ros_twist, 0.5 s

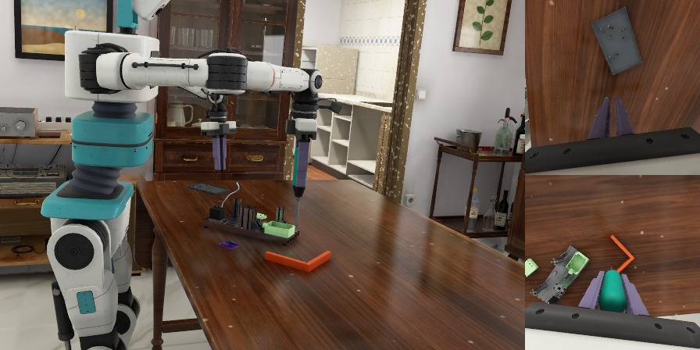R 545 -145 980, 1 0 -100, 1 -100 0, 37. L 342 460 880, 9 -10 -99, 81 59 1, 11. Base. Camera 319 -1539 1292, 9 97 -21, 99 -8 7

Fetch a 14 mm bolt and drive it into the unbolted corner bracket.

right_twist: {linear: {x: 0.000, y: 0.000, z: 0.000}, angular: {x: 0.00, y: 0.00, z: 0.00}}
right_gripper: {position: 0.000}
left_twist: {linear: {x: -0.092, y: 0.198, z: -0.019}, angular: {x: -0.14, y: -0.19, z: 1.27}}
left_gripper: {position: 0.010}
cmd_vel: {linear: {x: 0.000, y: 0.000}, angular: {z: 0.000}}
